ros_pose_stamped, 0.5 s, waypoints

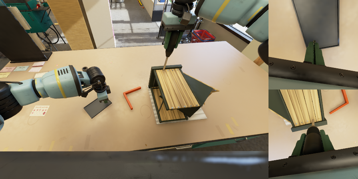R 621 -167 332, 1 0 -100, -11 99 0, 36. L 512 177 33, 0 0 -100, 94 34 0, 2. Base. Head 0 52. Camera 172 0 579, 62 0 -79, 0 -100 0
right_pose: {position: {x: 0.6212, y: -0.1669, z: 0.3322}, orientation: {x: -0.056, y: 0.998, z: 0.002, w: 0.006}}
right_gripper: {position: 0.0358}
left_pose: {position: {x: 0.5121, y: 0.1769, z: 0.0327}, orientation: {x: -0.572, y: -0.820, z: 0.000, w: 0.002}}
left_gripper: {position: 0.0018}
base: {forward: 0.0000, left: 0.0000, turn_left: 0.000}
head: {pan: -0.001, tilt: 0.908}

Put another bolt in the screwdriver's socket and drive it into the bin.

right_pose: {position: {x: 0.6212, y: -0.1670, z: 0.3278}, orientation: {x: -0.055, y: 0.999, z: 0.001, w: 0.000}}
right_gripper: {position: 0.0259}
left_pose: {position: {x: 0.5143, y: 0.1533, z: 0.0712}, orientation: {x: -0.732, y: -0.675, z: 0.064, w: -0.070}}
left_gripper: {position: 0.0000}
base: {forward: 0.0000, left: 0.0005, turn_left: 0.001}
